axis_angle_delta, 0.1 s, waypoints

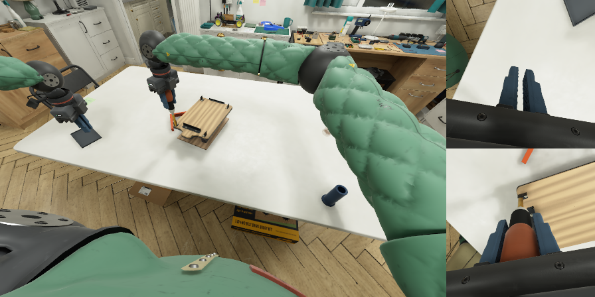R 646 382 214, 1 2 -100, 96 -30 0, 34. L 473 672 162, 0 1 -100, 94 33 0, 9. Camera 136 28 604, 63 15 -76, 24 -97 0

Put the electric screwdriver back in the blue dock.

right position: 0.0 0.0 0.0; rotation: 0.52 0.49 -0.70 0.4; gripper: 0.0
left position: 0.0 -0.1 0.0; rotation: -0.95 0.31 -0.03 0.2; gripper: 0.9
